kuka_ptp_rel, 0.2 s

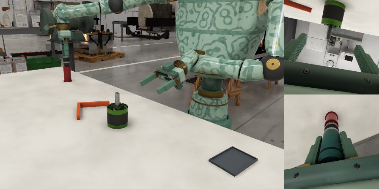R joints 61 63 -55 40 107 -97 17, 438 -661 163, 0 0 -100, -24 -97 0, 35. L joints 26 17 -79 105 -18 -84 -76, 420 -13 122, 91 -17 -37, 18 98 0, 98. Torso joints 381. Base. Camera 1001 544 367, -66 -68 -33, -73 69 3

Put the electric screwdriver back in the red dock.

R: PTP_REL {A1 0.38, A2 -0.56, A3 -0.09, A4 -1.02, A5 -0.21, A6 -0.30, A7 -0.30}
R: GRIP(60.2)
